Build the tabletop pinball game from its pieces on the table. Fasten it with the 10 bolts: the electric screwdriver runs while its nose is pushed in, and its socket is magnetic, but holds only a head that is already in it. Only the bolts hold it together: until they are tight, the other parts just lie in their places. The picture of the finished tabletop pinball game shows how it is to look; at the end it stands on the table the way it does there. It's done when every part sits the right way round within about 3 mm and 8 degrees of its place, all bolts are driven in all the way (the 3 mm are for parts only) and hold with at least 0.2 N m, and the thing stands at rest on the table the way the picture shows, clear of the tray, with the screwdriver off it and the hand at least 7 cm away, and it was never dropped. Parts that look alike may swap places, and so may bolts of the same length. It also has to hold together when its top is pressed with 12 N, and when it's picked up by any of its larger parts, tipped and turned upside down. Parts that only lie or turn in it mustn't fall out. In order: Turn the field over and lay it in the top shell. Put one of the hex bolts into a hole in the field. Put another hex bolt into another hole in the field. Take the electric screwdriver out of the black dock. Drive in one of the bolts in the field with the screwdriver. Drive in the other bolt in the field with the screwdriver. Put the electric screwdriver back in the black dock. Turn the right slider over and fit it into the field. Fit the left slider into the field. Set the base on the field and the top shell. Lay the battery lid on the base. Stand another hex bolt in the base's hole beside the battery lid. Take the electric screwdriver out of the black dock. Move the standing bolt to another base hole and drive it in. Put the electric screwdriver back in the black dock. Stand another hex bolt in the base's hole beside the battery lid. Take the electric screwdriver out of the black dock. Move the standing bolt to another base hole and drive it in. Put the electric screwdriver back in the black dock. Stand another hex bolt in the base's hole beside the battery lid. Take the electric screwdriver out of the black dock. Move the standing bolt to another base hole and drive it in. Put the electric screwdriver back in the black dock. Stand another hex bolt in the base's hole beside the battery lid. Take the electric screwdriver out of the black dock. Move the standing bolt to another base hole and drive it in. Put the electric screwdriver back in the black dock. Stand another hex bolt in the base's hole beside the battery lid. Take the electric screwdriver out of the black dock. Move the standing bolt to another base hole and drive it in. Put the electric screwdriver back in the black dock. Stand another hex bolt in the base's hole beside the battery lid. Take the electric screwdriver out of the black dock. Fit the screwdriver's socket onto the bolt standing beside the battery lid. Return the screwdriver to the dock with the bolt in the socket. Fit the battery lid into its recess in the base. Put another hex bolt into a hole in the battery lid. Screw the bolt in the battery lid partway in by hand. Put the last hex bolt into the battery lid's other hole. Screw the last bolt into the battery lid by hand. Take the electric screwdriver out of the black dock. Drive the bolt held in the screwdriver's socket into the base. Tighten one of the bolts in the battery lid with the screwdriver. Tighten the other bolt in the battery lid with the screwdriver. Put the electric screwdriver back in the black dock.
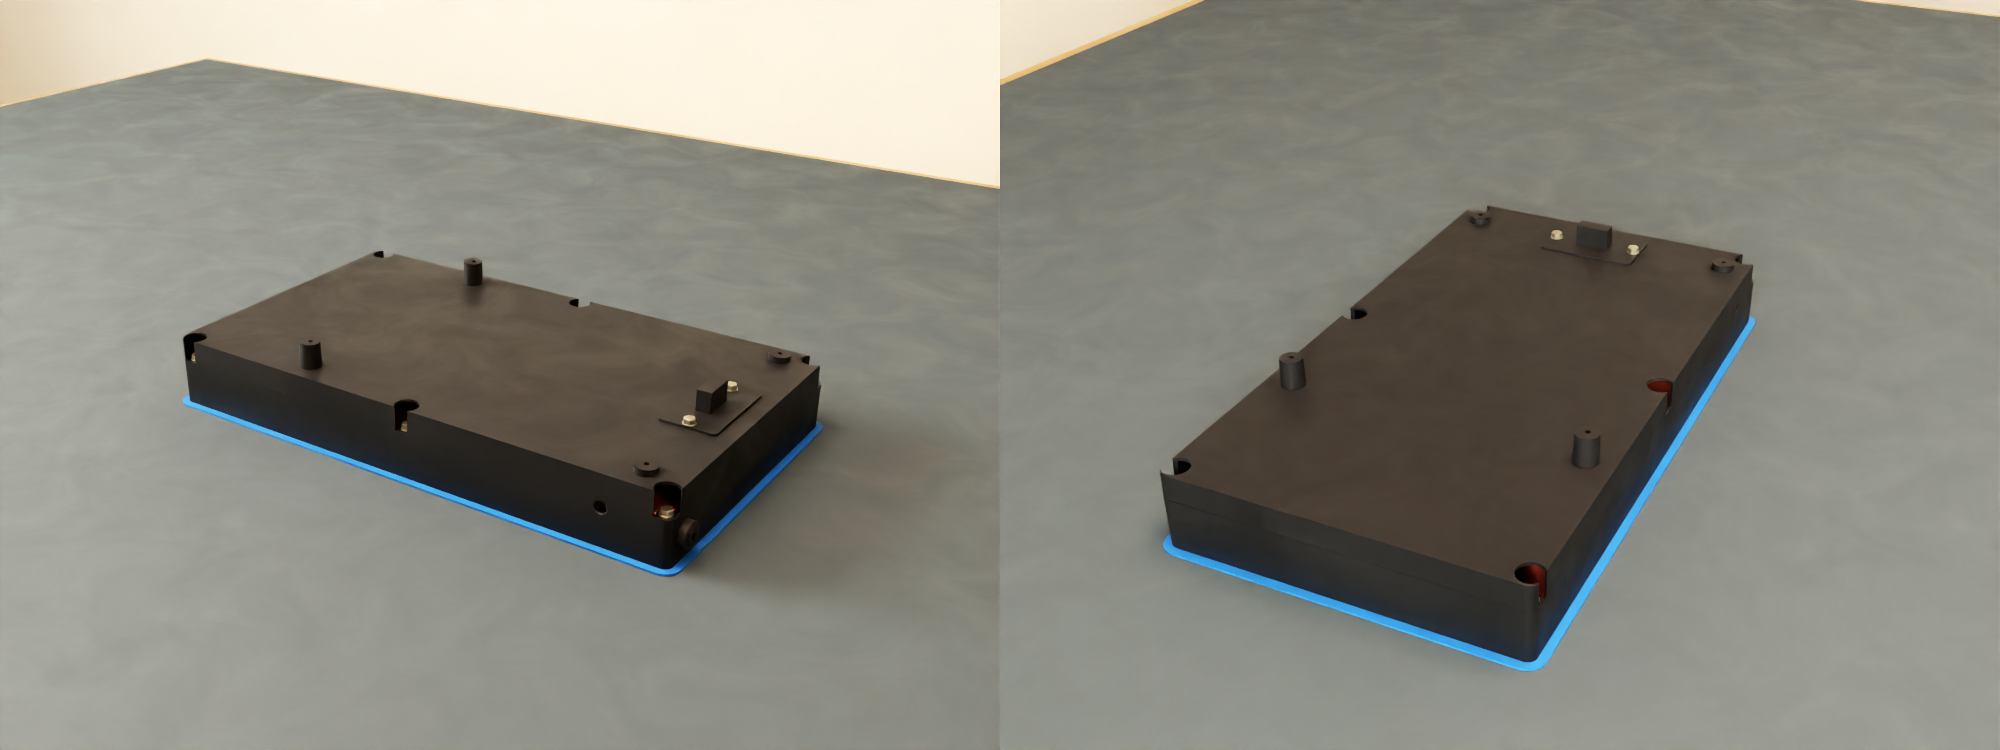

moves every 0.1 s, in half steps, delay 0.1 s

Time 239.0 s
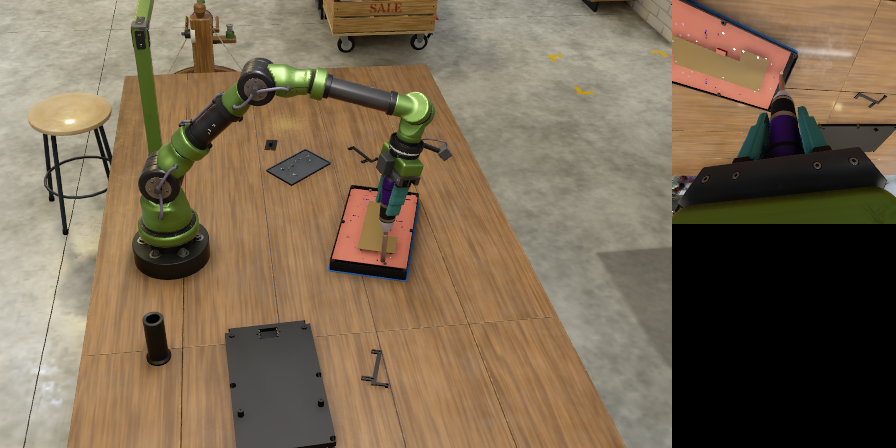C537 R533737580481598492539501408039e467671590

hold
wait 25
R502500501501500498500
R504502499499500496500
R503504499499500496500
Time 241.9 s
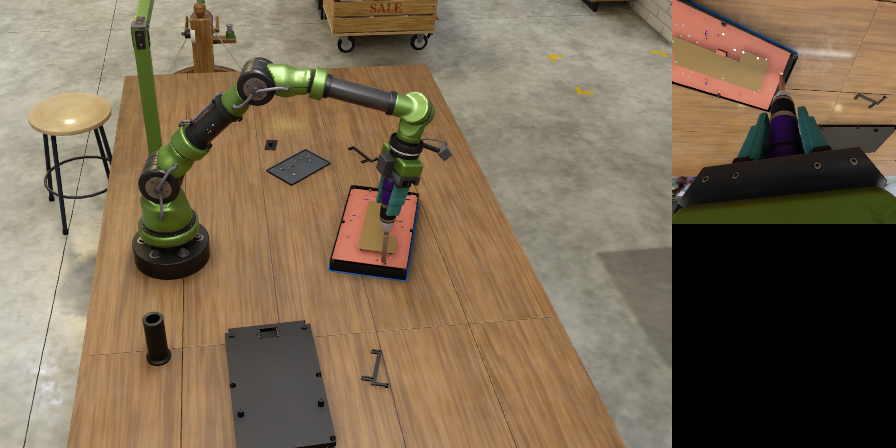C537 R533738580482598493539500408039e467670590

R500506500
R501504503
R504502501
R501502503
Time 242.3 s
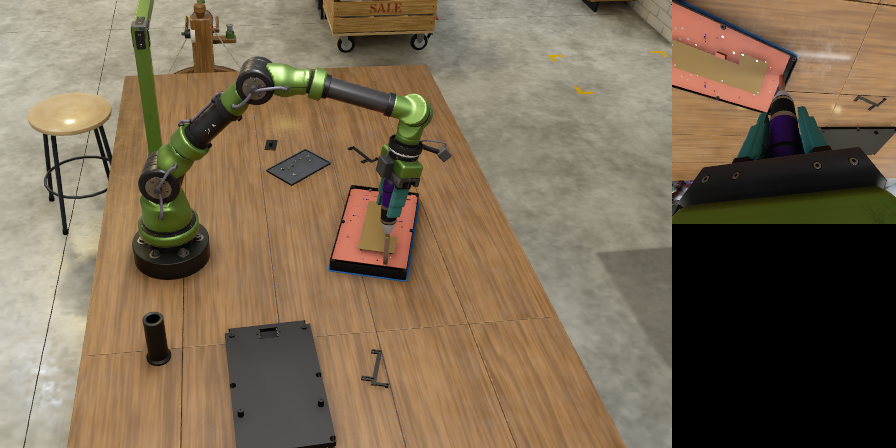C537 R533739580483598492539500408039e466670590

R499502504
R497502503
R496502501
R497500497
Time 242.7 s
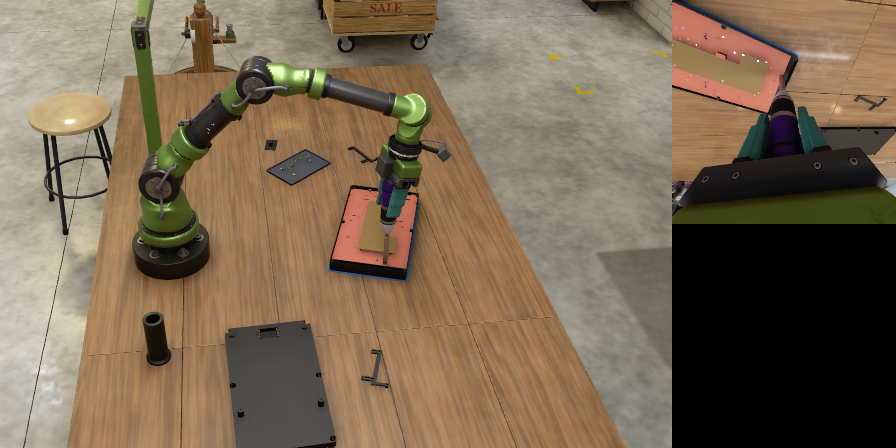C537 R533739581484598492539499408039e466670590

R500498494502500501500
R504498493
R508498496
R508498502
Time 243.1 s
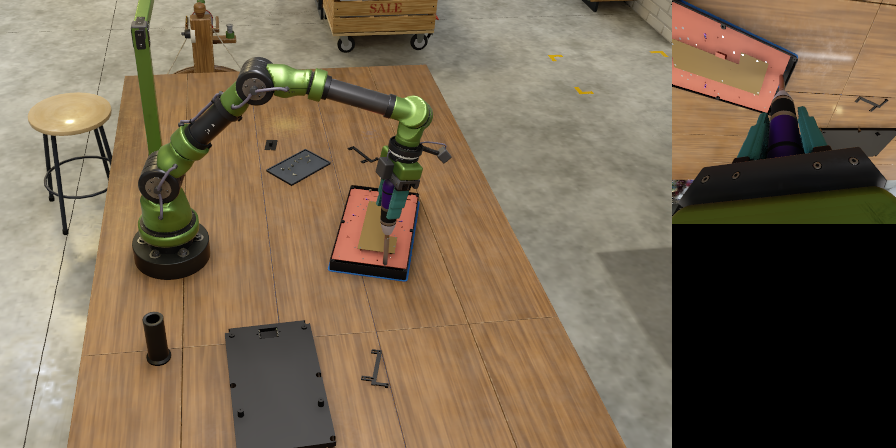C537 R533739580483598494539501408039e466670590

R504498506
R500500506
R495500503
hold
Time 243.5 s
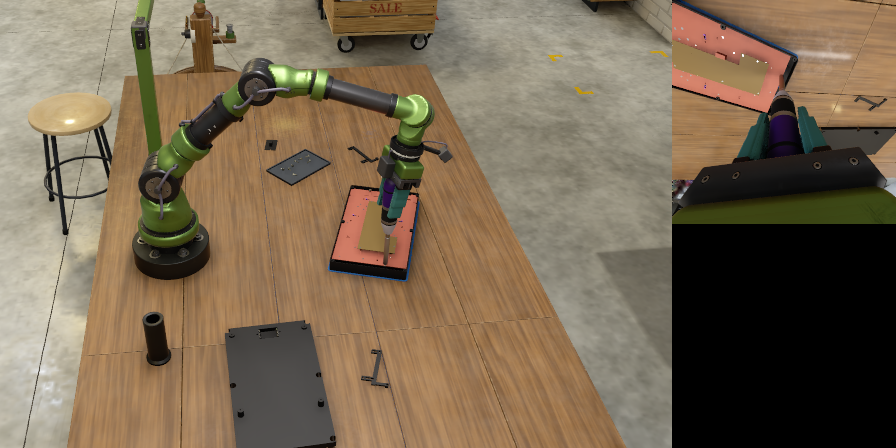C537 R533739581483598492539500408039e467671590

R501500498
hold
R501502498
R500504500
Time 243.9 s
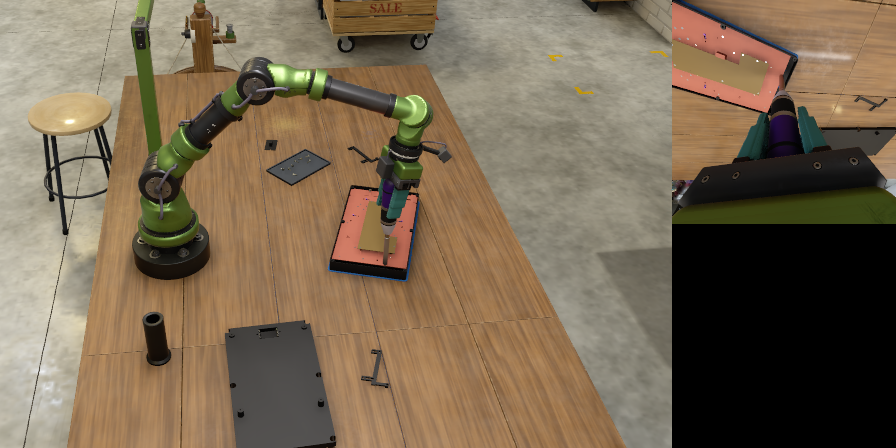C537 R533739580483598493539500408039e467670590

R501506498
R501508498
hold
R500506500
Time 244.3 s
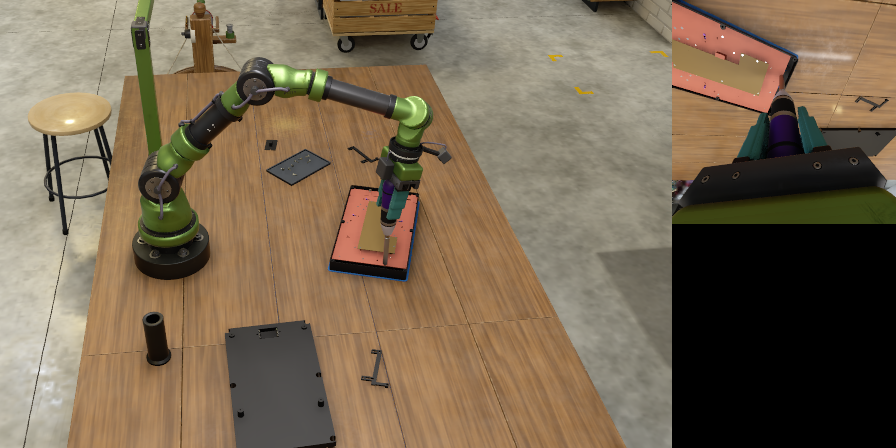C537 R533740580483598493539500408039e467670590

R499508502
hold
R500506500
R501506498
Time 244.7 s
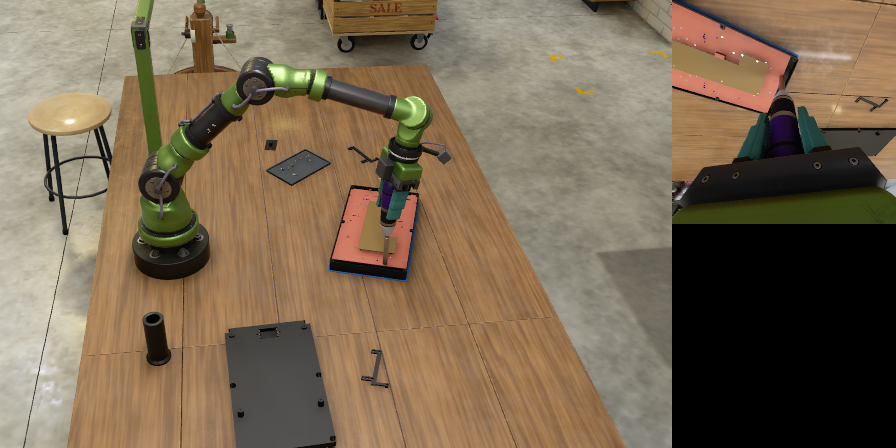C537 R533740580483598493539500408039e467670590

hold
hold
hold
R500506500
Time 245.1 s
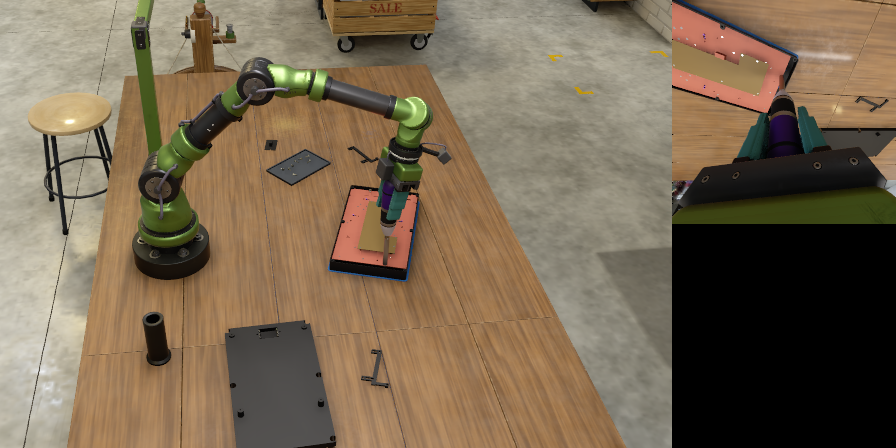C537 R533740580483598493539500408039e467670590

R500508500
hold
hold
hold
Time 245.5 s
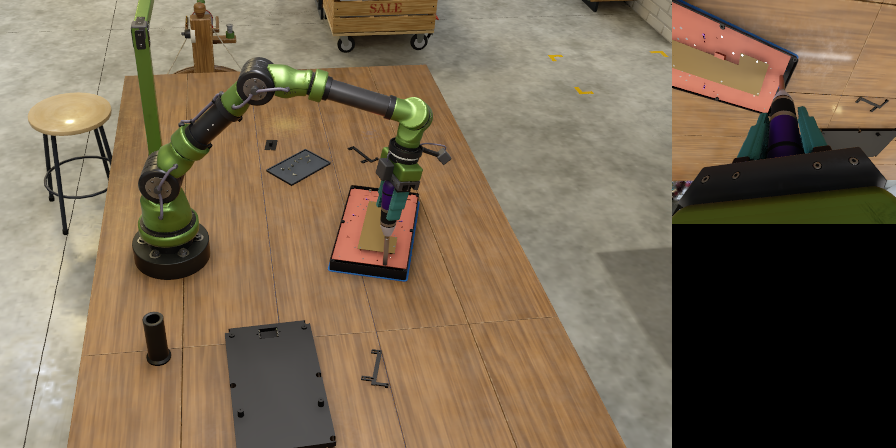C537 R533740580483598493539500408039e467670590

hold
hold
hold
hold
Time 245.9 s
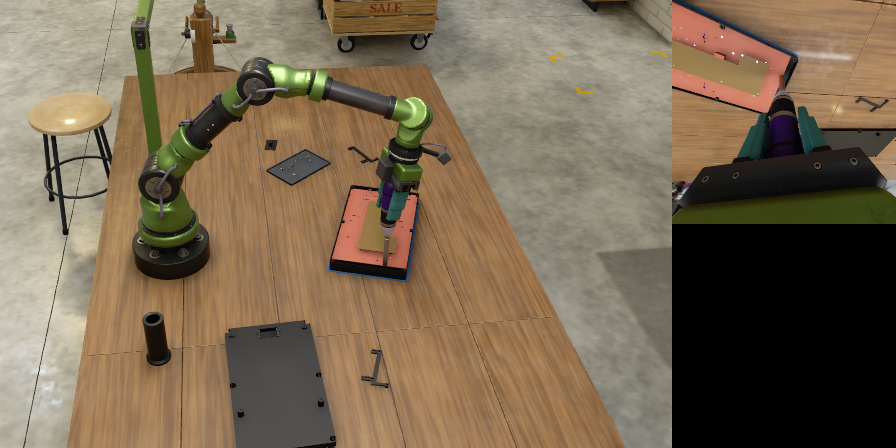C537 R533740580483598493539500408039e467670590

hold
hold
hold
hold
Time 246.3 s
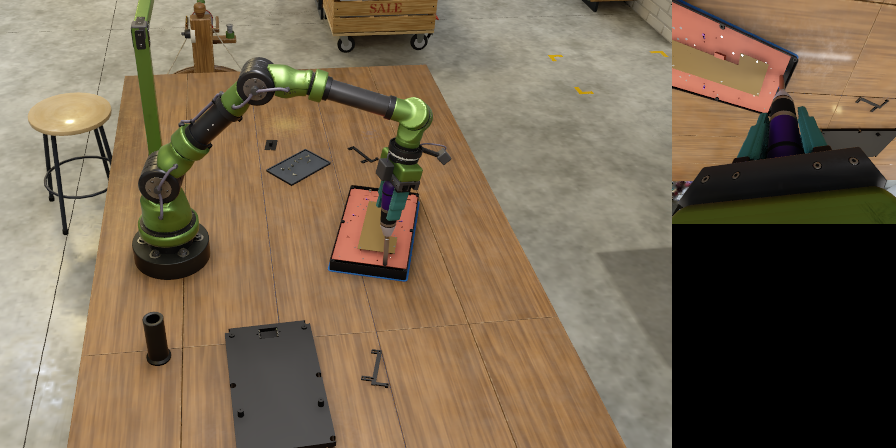C537 R533740580483598493539500408039e467670590

R502506501
R502508501
hold
hold
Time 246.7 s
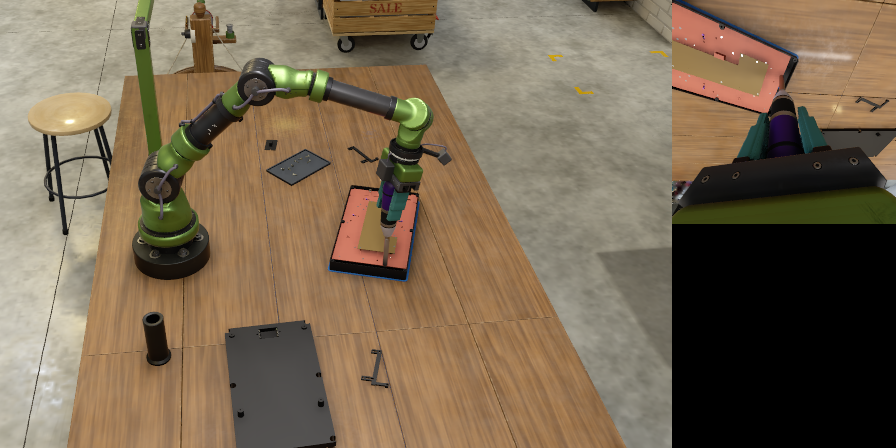C537 R533741580483598493539500408039e467671590

hold
hold
R502506501
hold
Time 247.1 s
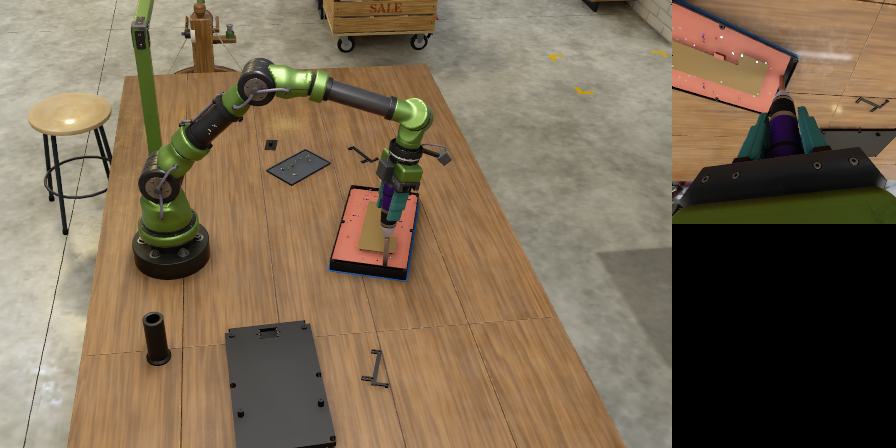C537 R533741580483598493540500408039e467671590

R500508500
hold
hold
hold
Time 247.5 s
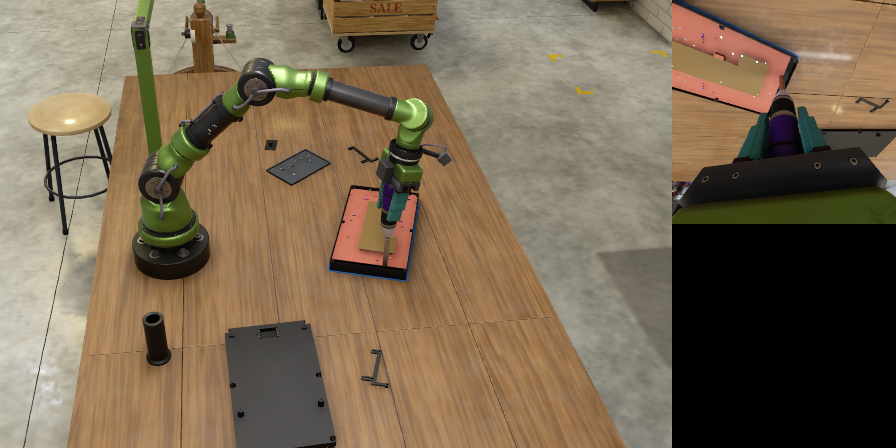C537 R533741580483598493539500408039e467671590

R503508499
hold
hold
R500508500
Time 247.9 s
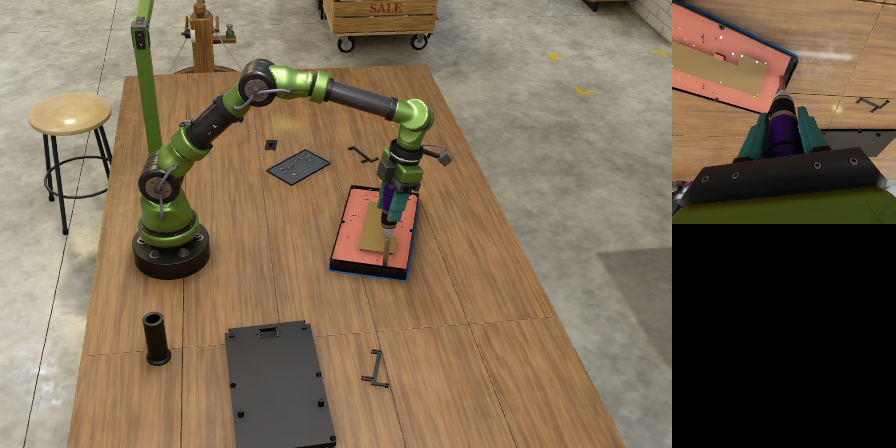C537 R534741580482598493539500408039e467671590

hold
hold
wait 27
R498502499501500496500
R498500499
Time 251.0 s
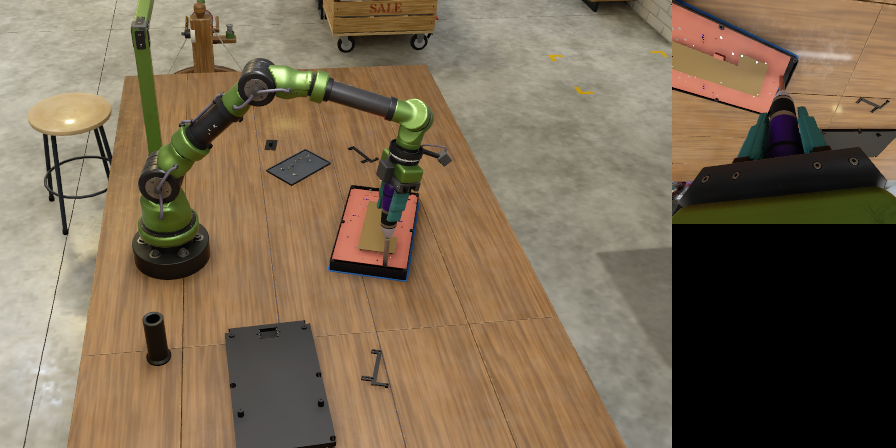C537 R533741580483598493539500408039e467671590

R500500500
R499500502499500497500
R500500500
R499502497
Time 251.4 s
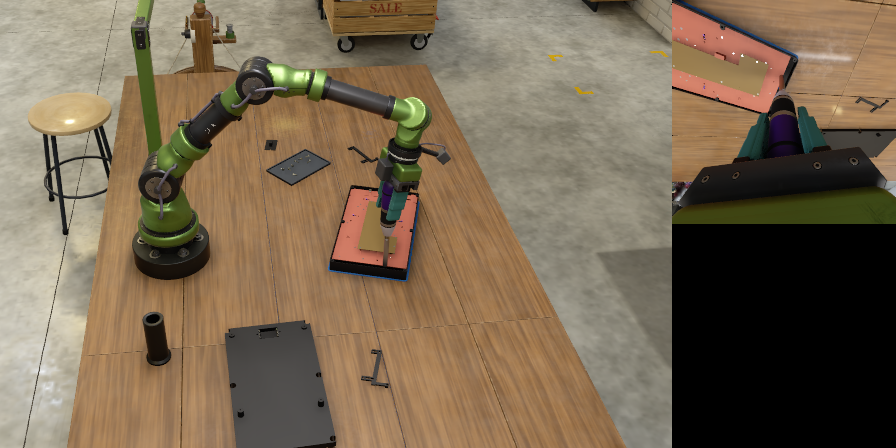C537 R533740580484598493539500408039e466670590

R501500496
R503500497
R504500499
R502500501
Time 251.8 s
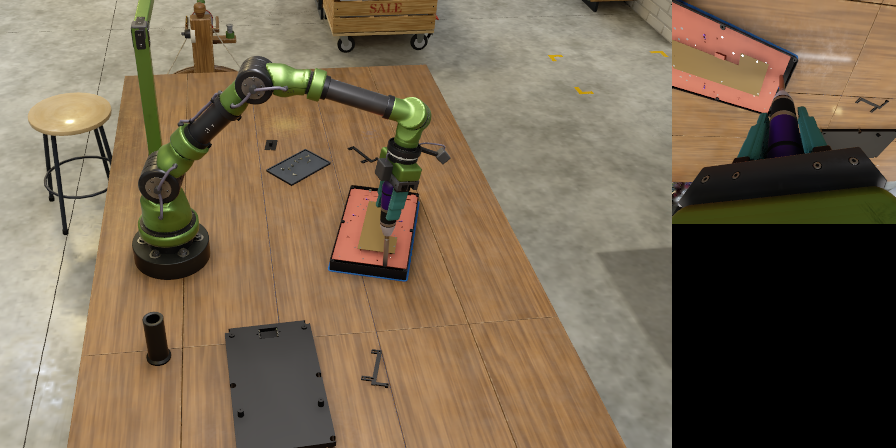C537 R533740580484598493539500408039e466670590

R499500502
R498498499
R499498497
R501498496
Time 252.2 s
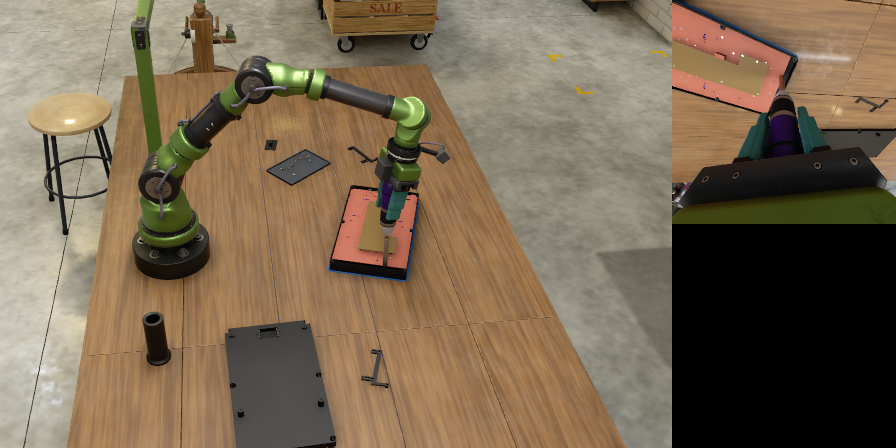C537 R533740580484599493539500408039e466669590

R503498499
R504496501
hold
R502496501
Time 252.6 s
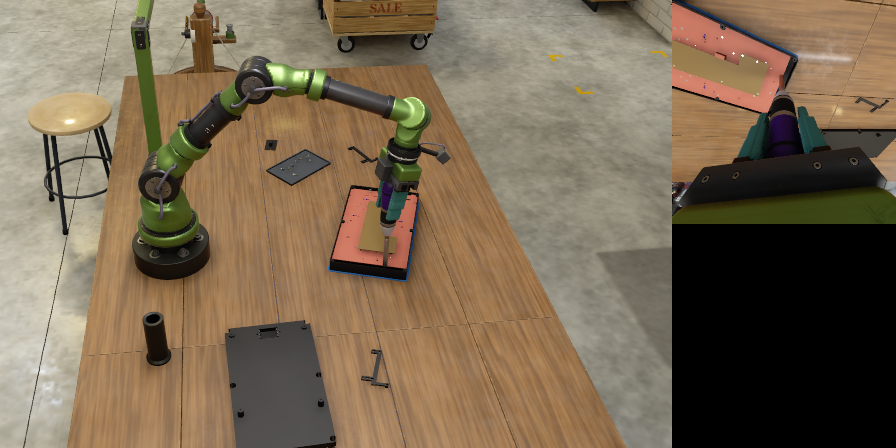C537 R533740580484598493539500408039e466670590

R498496499
R499494497
R501494496
R503492497
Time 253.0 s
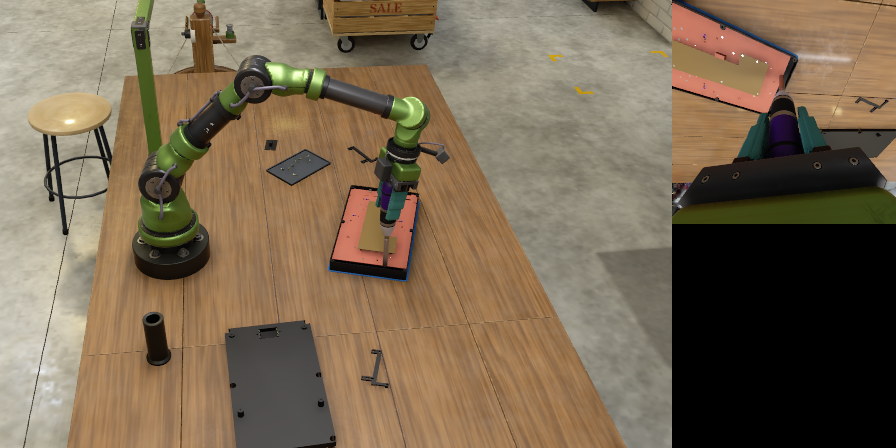C537 R533740580485599493539500408039e466669590

R504492499
R502492501
R499494504
R497494501
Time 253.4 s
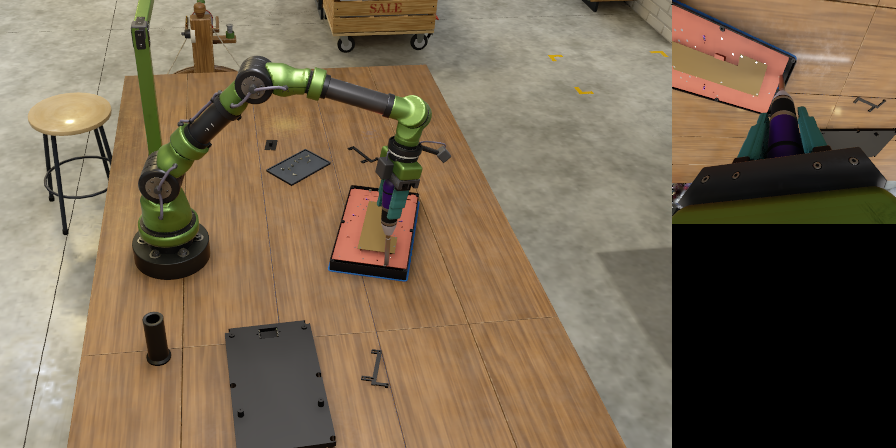C537 R533739580485599493539499408039e466669590

R498496499
hold
hold
hold
hold
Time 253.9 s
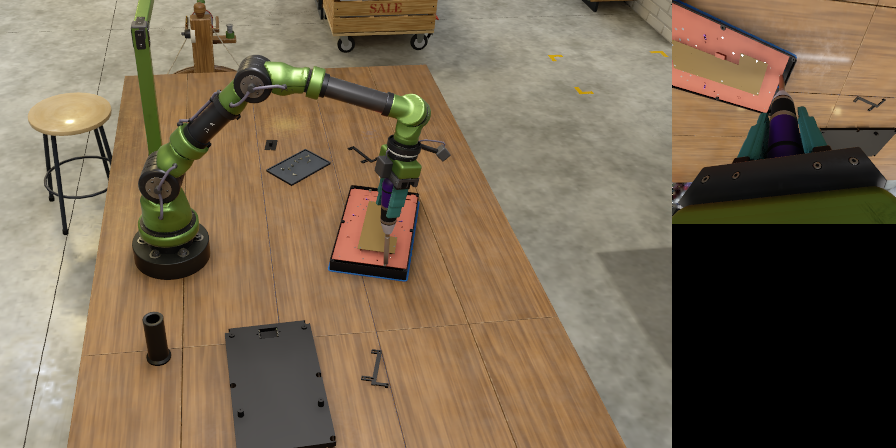C537 R533739580485599493539499408039e465669590

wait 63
R499488504
R499474508
R497474528500496500500
R495484555500494500500
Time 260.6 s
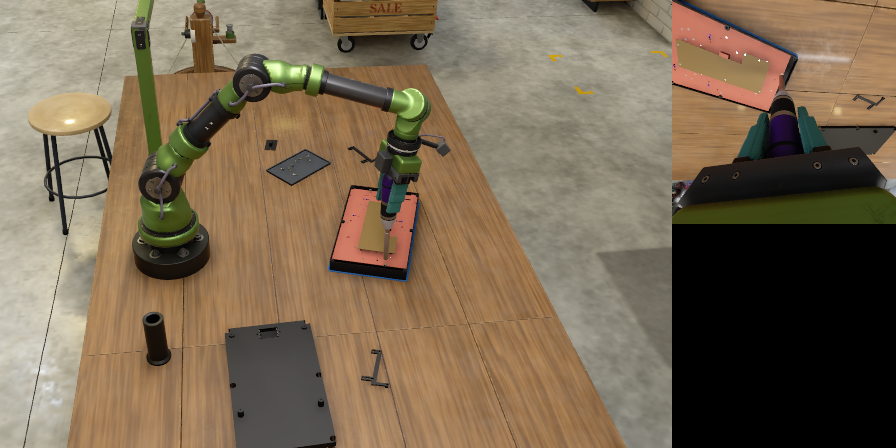C537 R533735581485599493539499408039e465669590

R492492582500492500500
R494494597500490500500
R493496605502488501500e499502529
R492496609502488501500
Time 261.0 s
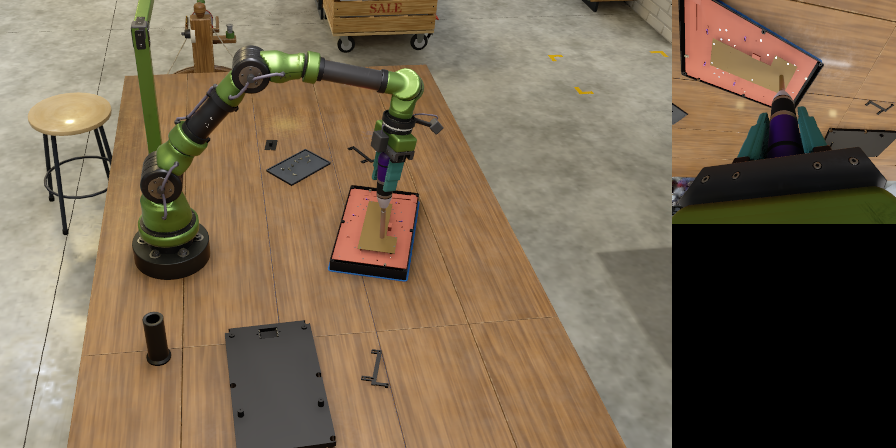C537 R531734600485599492546499411039e463667596

R493496607500488500500
R493500607500488500500
R493502605502490501500
R492502603502490501500
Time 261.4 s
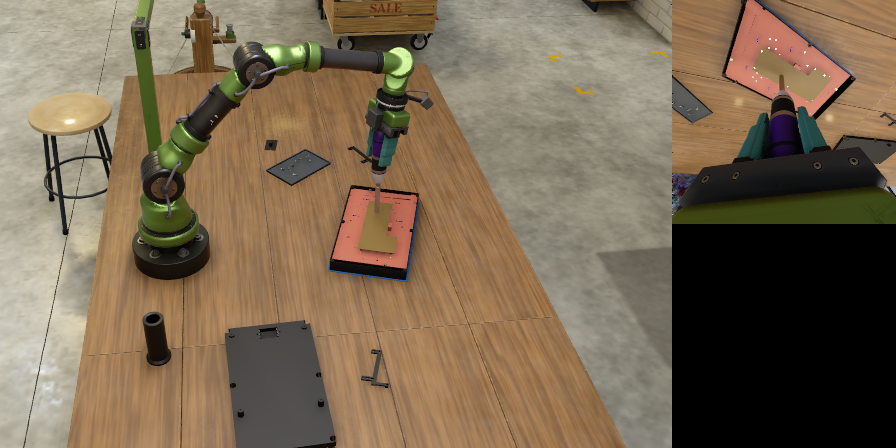C537 R529734624486599491554500416039e464669605

R493500594500490500500
R494498584500490500500
R496502570500492500500
R496506558500494500500
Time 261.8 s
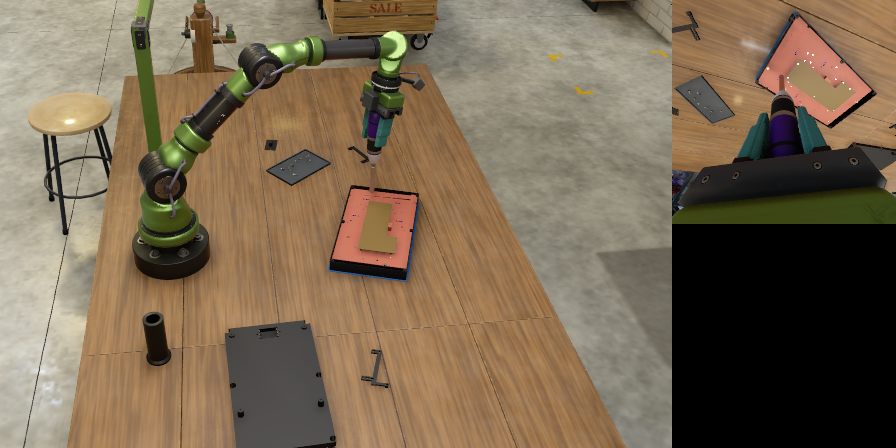C537 R528734644486599490560500420039e466674614

R496510537
R498514518
R501512504
hold
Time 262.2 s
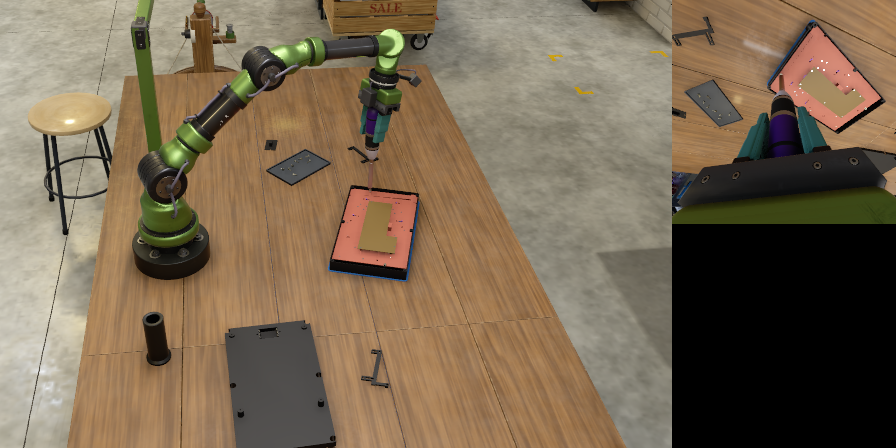C537 R527737651486598489561500421039e467678619

hold
hold
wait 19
R500500500
R500502500
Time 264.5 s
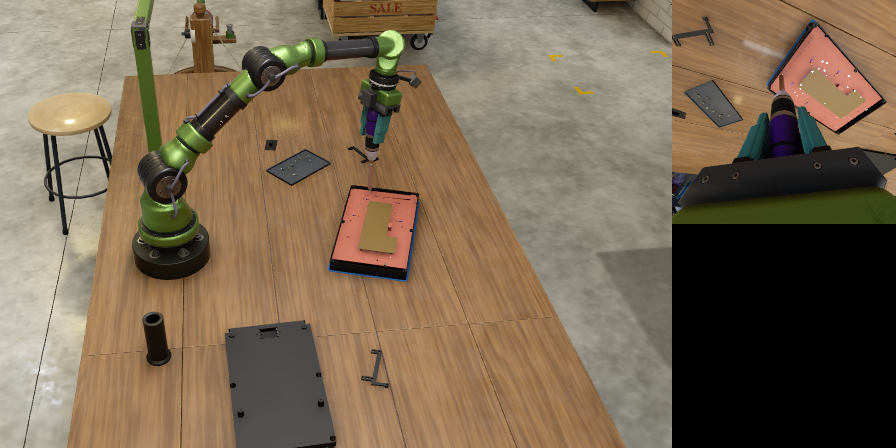C537 R527738650486599490561500421039e467678619

R500504500
R500504500
R502504501
R504502501500498500500
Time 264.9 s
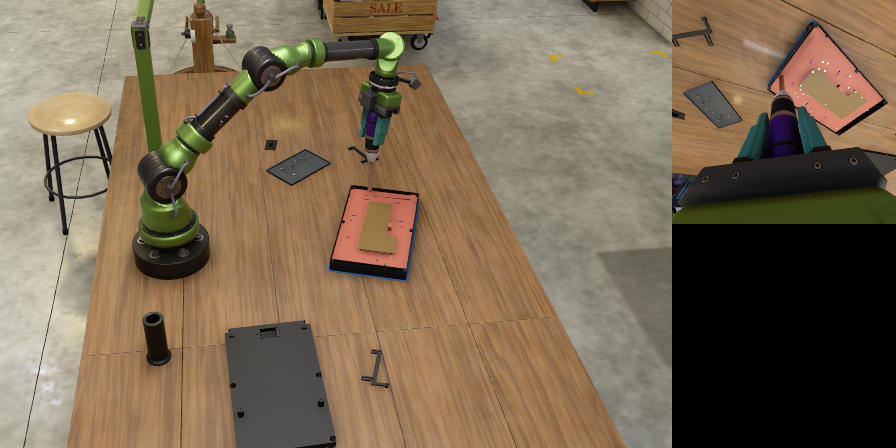C537 R527739650486599490561500421039e467678619

R501502503
R499502504
R495502503
R494498500
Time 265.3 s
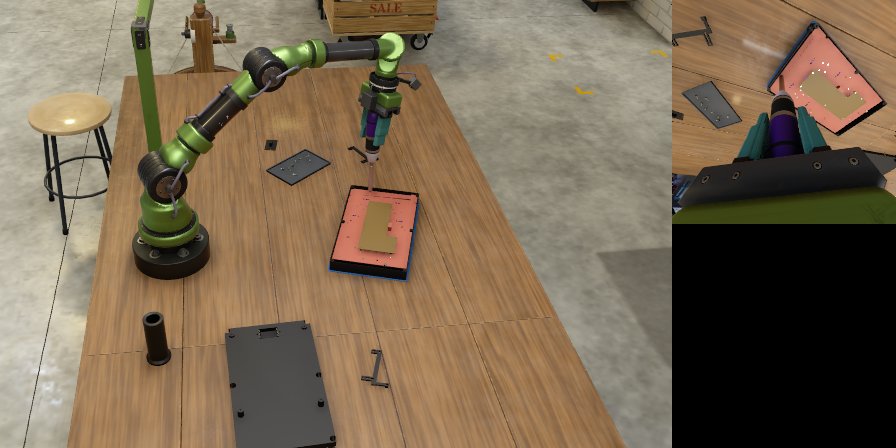C537 R527739651487598489562499421039e468679619

R497500495
R502500494
R504500495
R506500500
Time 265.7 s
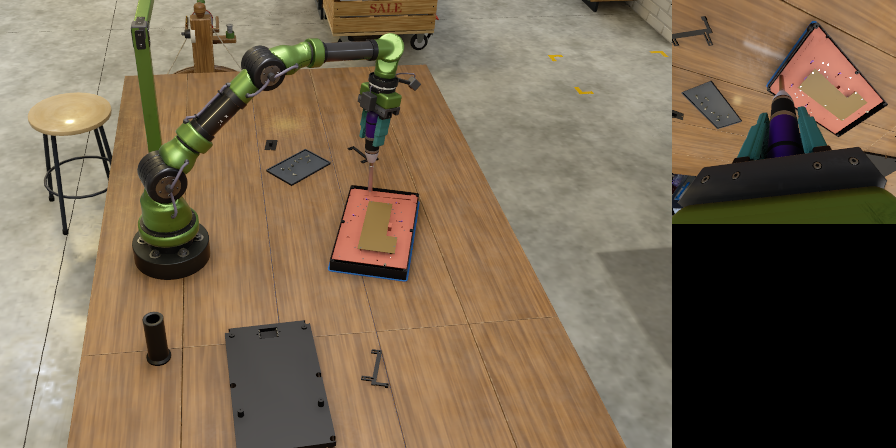C537 R527739650487599490562500421039e467677618

R505500504
R502500507
R496500505
R494500504
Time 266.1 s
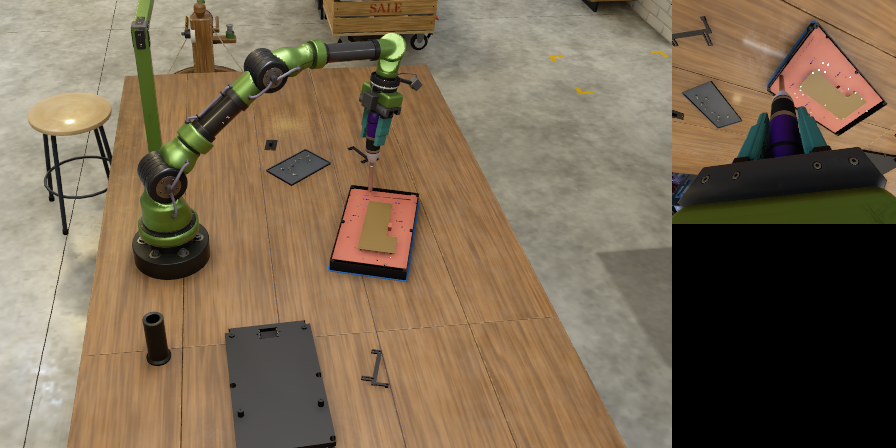C537 R528739651486598489562500421039e468679619

R497500501
R503500499
R501502498
R498504499
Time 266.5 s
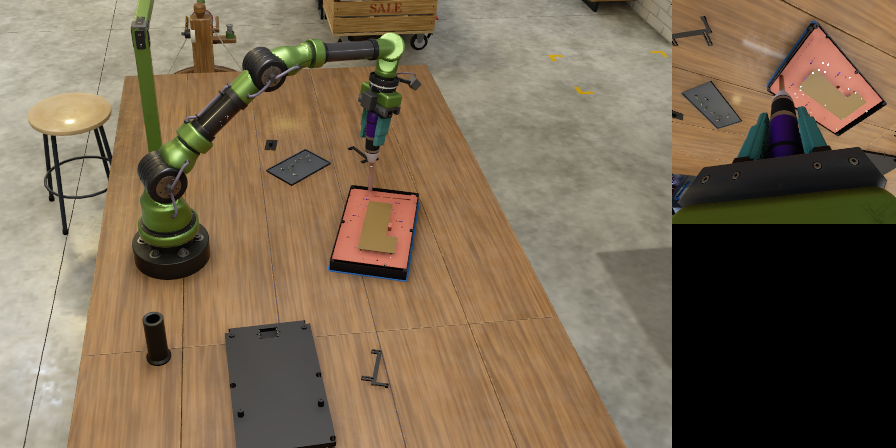C537 R527739651486598489562500421039e468678619

R498506499
R501508498
R503508499
R502508501
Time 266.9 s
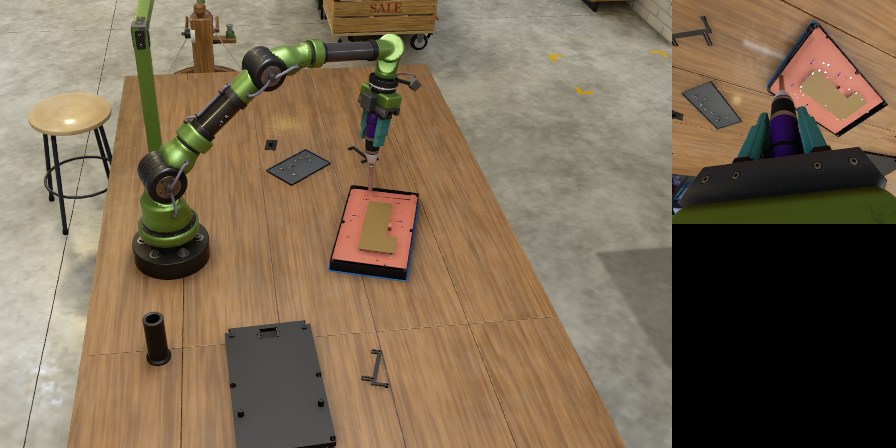C537 R527740650487599489562500421039e467678619

hold
R497508501
R498508499
R501508498
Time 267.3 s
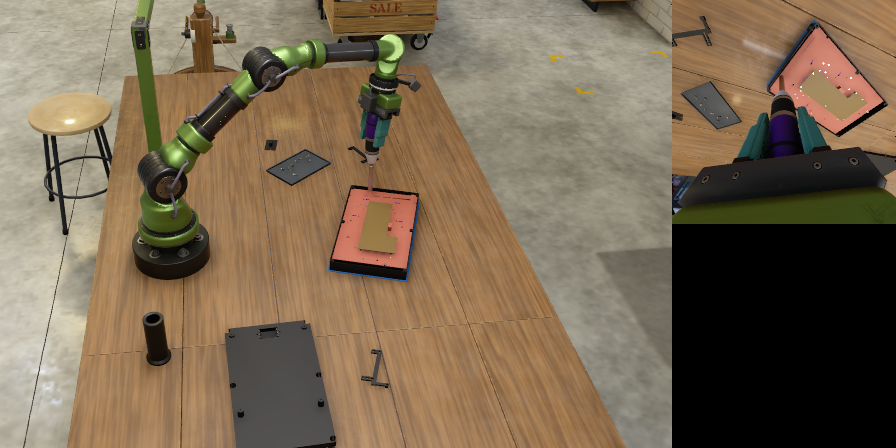C537 R527740650487599489562500421039e468678619

hold
R500508500
hold
R500508500
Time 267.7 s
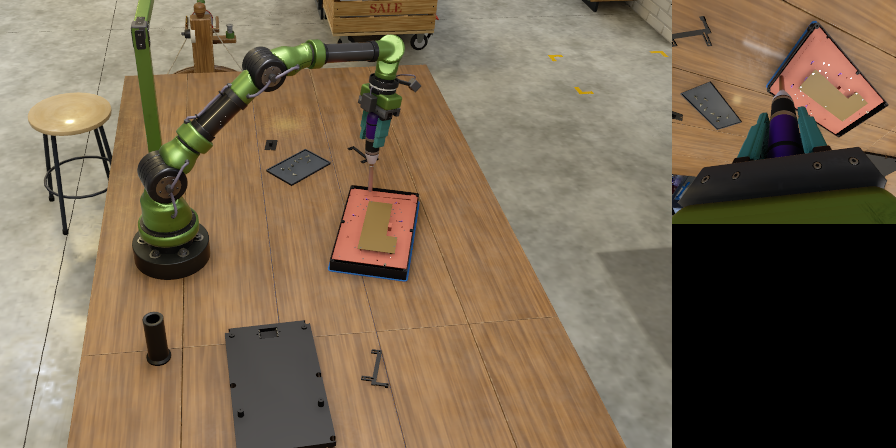C537 R527740650487599489562500421039e468678619

hold
hold
hold
hold
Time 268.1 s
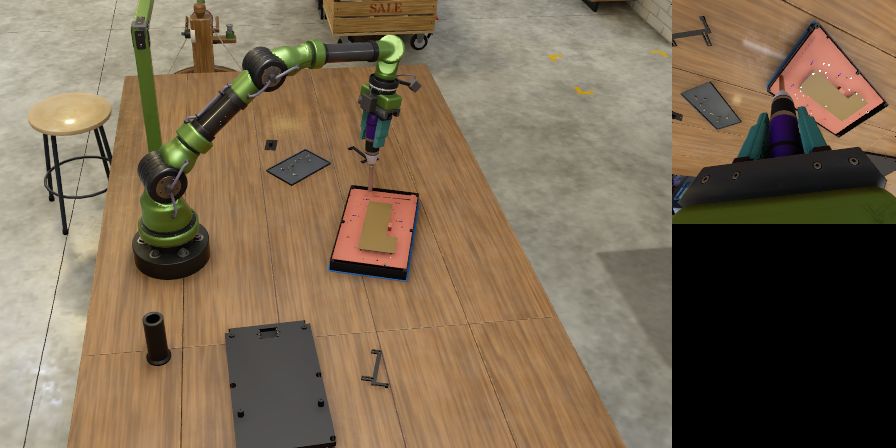C537 R527740650487599489562500421039e468678619

hold
hold
hold
hold
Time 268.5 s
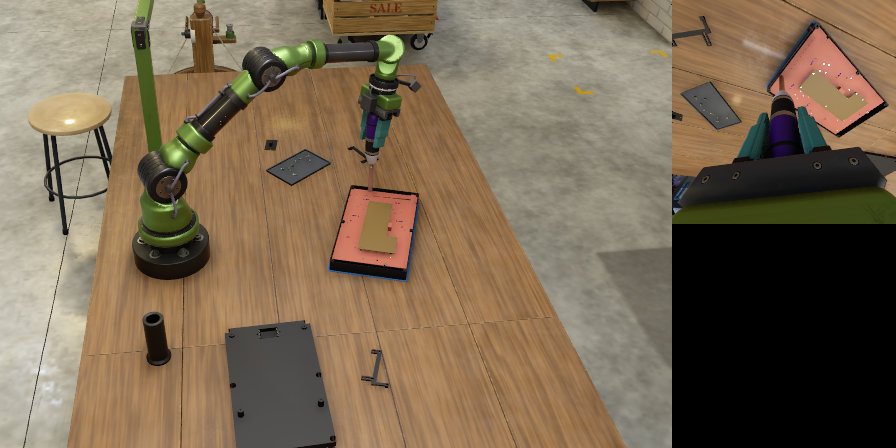C537 R527740650487599489562500421039e468678619

hold
hold
hold
hold
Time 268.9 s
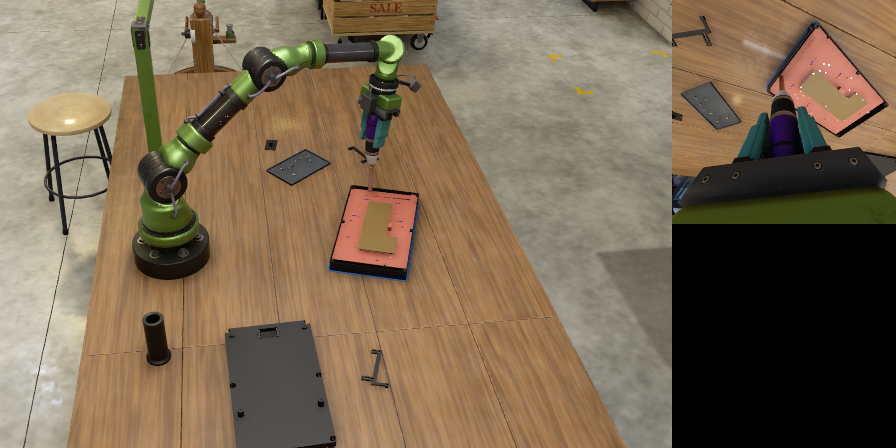C537 R527741650487599489562500421039e468678619

hold
R503506499
hold
hold
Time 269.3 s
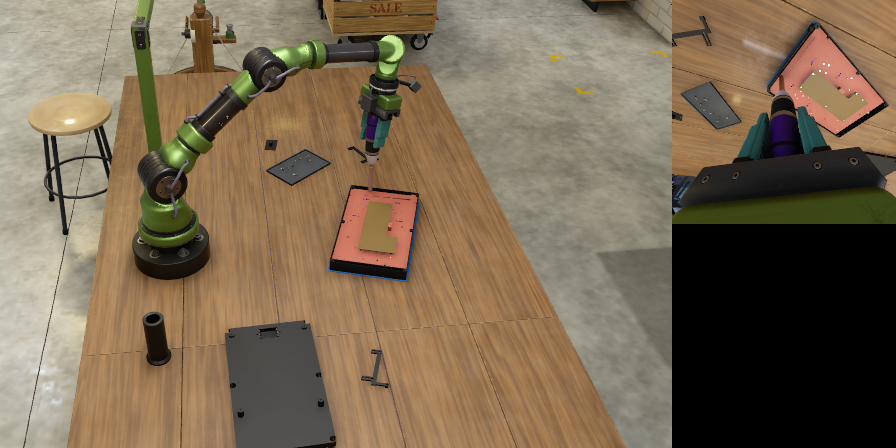C537 R527741650486598489562500421039e468678619

R498504499
R494504498e499492491
R494504500
hold
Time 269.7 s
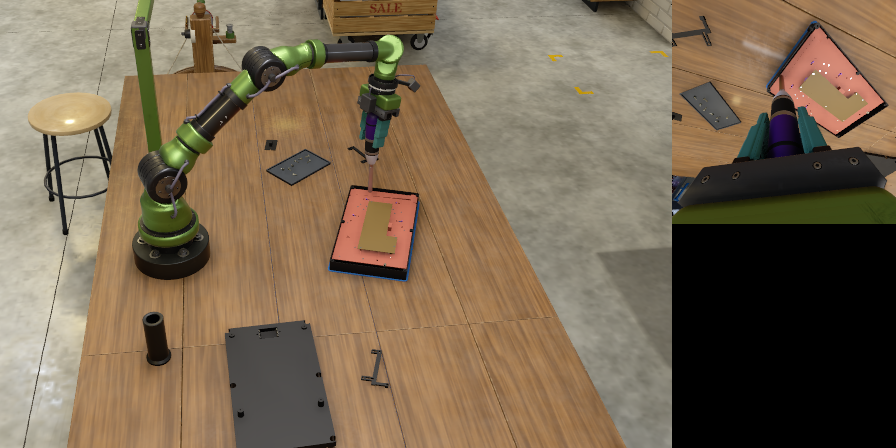C537 R527741650488599489562499421039e467678618

R499506502
R501506504
hold
R499504502
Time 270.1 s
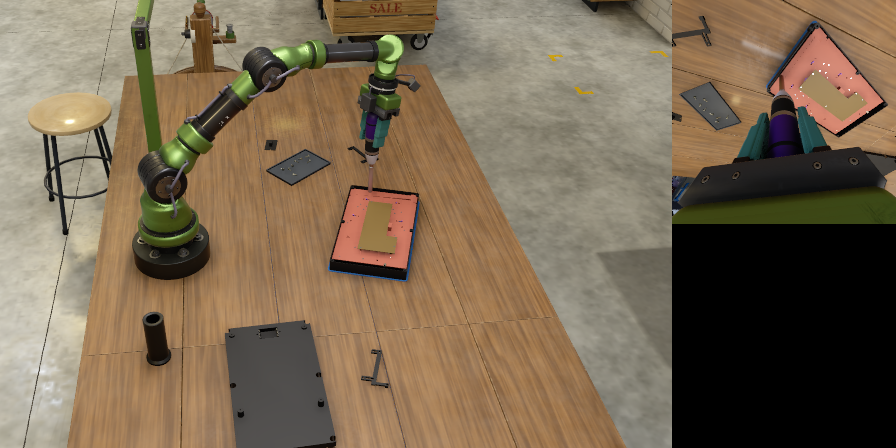C537 R527741651487598488562499422039e468678618

R501504498
R500504494
R500504494
hold
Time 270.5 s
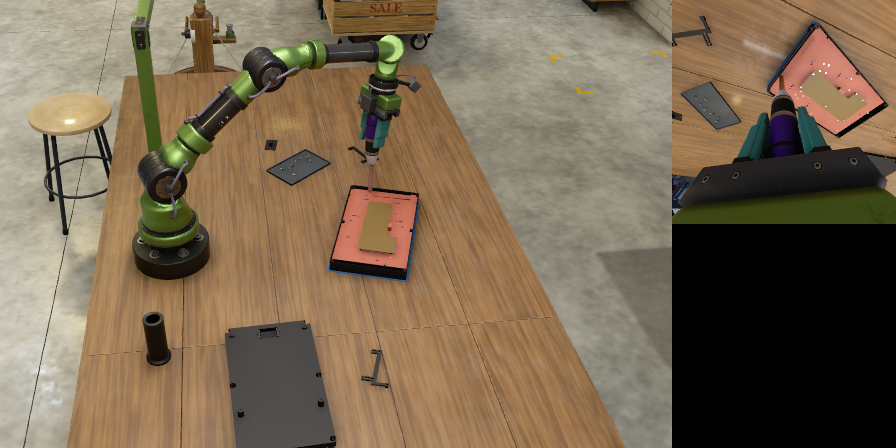C537 R527741650487599490562500422039e468678618

R500506500
hold
hold
R500504500
